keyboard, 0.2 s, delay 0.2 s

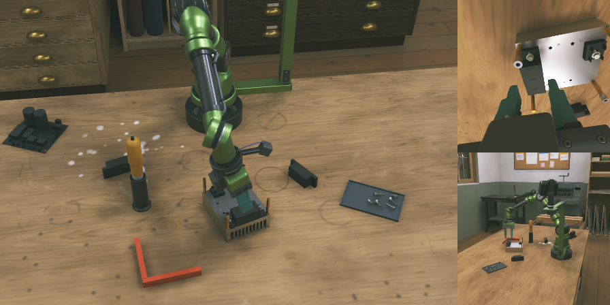R 29 957 926, 23 97 12, -44 0 90, 40. Camera 1070, 0 66 75, 100 0 0

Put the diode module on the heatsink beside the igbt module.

> d14 r8 w16 i1 q1 l1 z38
